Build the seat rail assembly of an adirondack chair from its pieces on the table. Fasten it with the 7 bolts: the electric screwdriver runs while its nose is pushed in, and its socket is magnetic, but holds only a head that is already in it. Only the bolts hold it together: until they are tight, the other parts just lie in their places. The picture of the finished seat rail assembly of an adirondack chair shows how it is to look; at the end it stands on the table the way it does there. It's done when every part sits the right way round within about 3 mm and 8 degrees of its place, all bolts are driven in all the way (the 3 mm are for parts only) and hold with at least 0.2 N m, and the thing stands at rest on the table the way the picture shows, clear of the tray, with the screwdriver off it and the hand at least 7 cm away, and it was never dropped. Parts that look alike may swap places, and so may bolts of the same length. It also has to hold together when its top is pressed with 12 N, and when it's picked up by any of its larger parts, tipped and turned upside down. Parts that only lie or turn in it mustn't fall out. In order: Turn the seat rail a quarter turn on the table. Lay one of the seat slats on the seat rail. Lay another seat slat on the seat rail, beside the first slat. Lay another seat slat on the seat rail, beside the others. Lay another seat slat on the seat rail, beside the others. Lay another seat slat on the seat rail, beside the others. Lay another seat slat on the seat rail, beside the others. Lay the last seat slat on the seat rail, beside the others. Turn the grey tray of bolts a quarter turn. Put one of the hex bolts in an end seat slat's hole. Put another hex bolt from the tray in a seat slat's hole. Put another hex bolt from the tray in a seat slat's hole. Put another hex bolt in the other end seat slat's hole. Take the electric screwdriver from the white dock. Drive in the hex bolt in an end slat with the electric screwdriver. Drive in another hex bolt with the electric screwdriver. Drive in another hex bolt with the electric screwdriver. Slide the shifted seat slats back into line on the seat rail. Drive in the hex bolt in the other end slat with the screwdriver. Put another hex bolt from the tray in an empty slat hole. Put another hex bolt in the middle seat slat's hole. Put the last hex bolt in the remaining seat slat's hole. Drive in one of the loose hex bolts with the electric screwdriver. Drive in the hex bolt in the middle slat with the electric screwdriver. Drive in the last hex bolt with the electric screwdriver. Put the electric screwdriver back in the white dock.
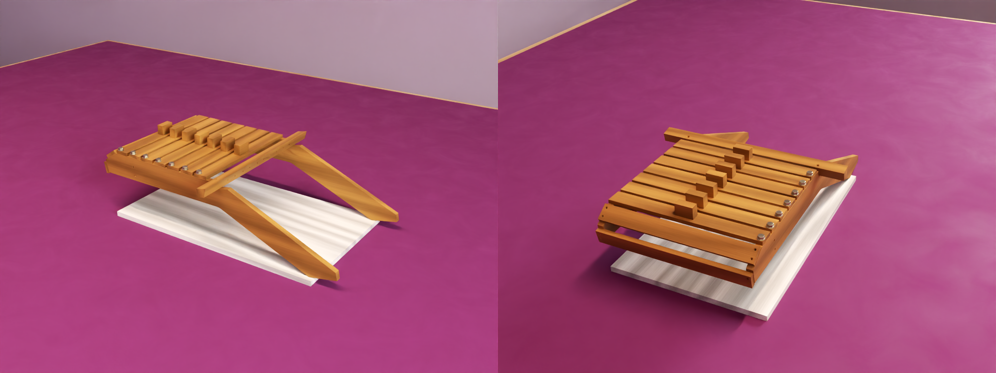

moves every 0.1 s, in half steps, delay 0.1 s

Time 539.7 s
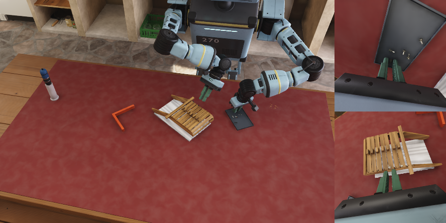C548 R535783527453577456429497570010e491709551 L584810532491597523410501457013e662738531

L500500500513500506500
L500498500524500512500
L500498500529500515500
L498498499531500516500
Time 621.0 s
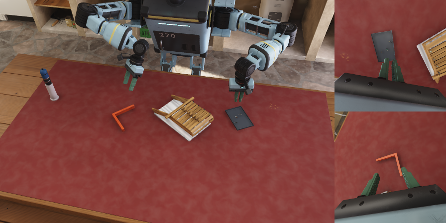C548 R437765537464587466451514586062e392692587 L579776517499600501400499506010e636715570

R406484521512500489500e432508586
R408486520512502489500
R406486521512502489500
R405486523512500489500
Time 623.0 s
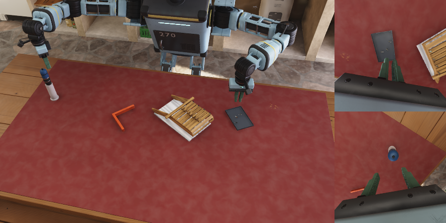C548 R332749565500600499454501589062e363706635 L579776518499600501400499506010e636715570

R480524504
R493516502
hold
hold
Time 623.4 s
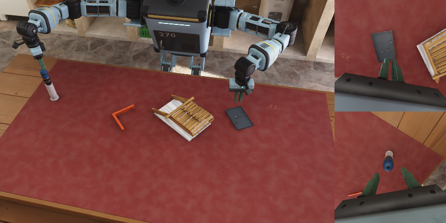C548 R326752566500600500454500589062e363707633 L579776517499600501400499506010e636715570

hold
hold
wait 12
R499504497
R495518494
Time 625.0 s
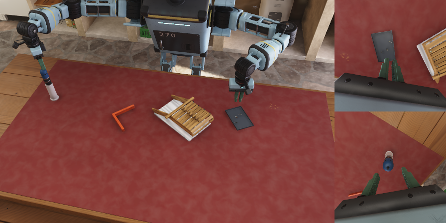C548 R326752566500600500454500589062e363707633 L579776517499600501400499506010e636715570

R494534492
R494548492
R496556492
R497550495
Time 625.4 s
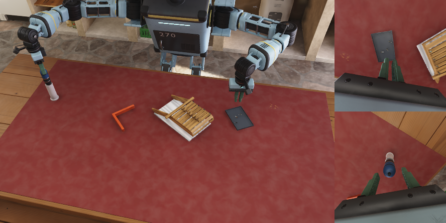C548 R325760565500600500454500589062e363709631 L579776517499600501400499506010e636715570

R499538497
R500526500
R502520501
R500510500
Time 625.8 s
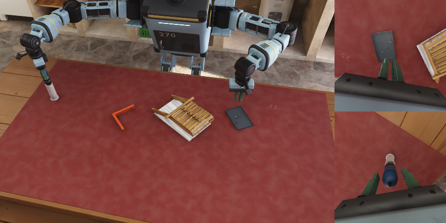C548 R324768564500600500454500589062e363711631 L579776517499600501400499506010e636715570

R500504500
hold
R500500500500500500460
R500500500500500500460
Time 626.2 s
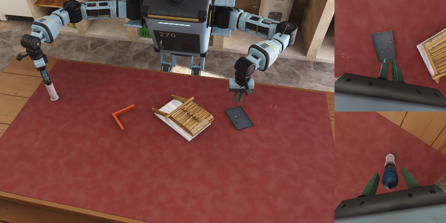C548 R324769564500600500454500589062e363712631 L579776517499600501400499506010e636715570

R500500500500500500460
R500500500500500500460
R500500500500500500490
R500500500500500500490
R500500500500500500490
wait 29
R500494500
R501484498
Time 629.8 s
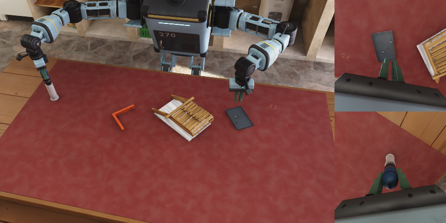C548 R324769564500600500454500589036e363712631 L579776517499600501400499506010e636715570

R503468499
R503454499
R500440500e504476495
R498422499
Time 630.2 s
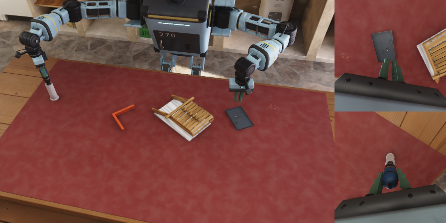C548 R325763564500600500454500589036e363710631 L579776517499600501400499506010e636715570

R498410499
R500410500
R500418500
R501426503
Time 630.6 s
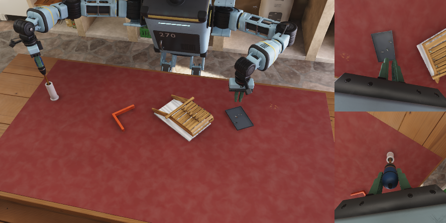C548 R324746564500600500454500589036e364704629 L579776517499600501400499506010e636715570

R501440503
R502454501
R503470499
R501486498
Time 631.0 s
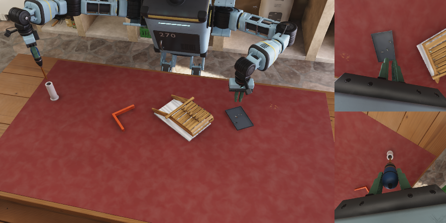C548 R324733564500600500454500589036e366699626 L579776517499600501400499506010e636715570

hold
hold
hold
hold
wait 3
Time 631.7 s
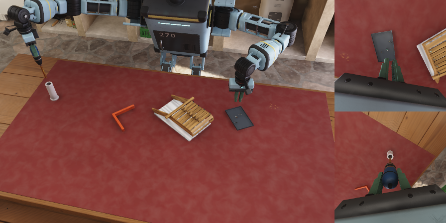C548 R324731564500600500454500589036e366698625 L579776517499600501400499506010e636715570

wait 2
B500501500
B500505500
B500512500
B500519500
B500524499
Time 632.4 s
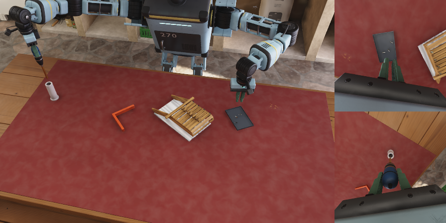C548 R327732563500600500454500589036e369698624 L582776517500600501400500506010e638715569

B500528499
B501532499
B501534500
B500535500
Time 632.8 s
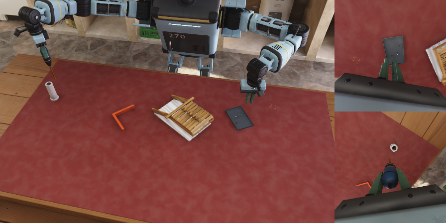C548 R339732561500600500454500589036e380698622 L594776514500600501400499507010e649715566

B500534499
B500532499
B500529499
B500525500
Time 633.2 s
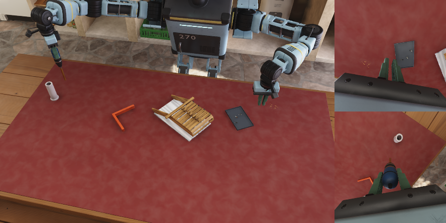C548 R354731558500600500454500589036e394698619 L609776511499600501400499507010e664715563

B501519500
B500513500
B500507500
hold
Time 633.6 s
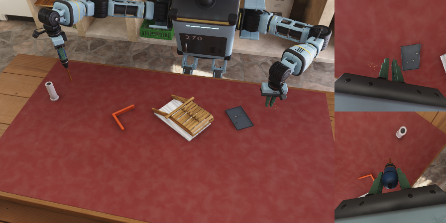C548 R362731556500600500454500589036e403698617 L616776509499600501400499507010e672715561

hold
hold
hold
hold
